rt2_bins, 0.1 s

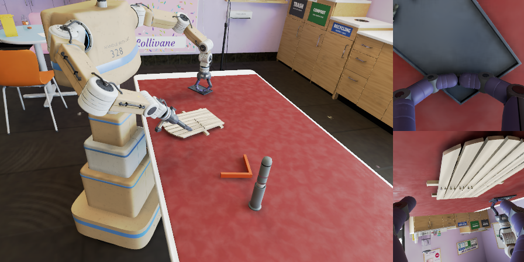R 392 -57 107, 24 72 -65, -87 45 18, 110, tips 0 -64 146, 0 63 147. L 370 515 4, 0 0 -100, 93 37 0, 1, tips 0 9 130, 0 -9 131. Base. Camera 693 -1058 758, -18 81 -56, 97 25 6

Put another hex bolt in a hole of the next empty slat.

0 128 128 128 128 128 128 33 128 128 128 128 128 128 128 128 134 128 128 128 255 128 127 128 128 128 128 128 128 128
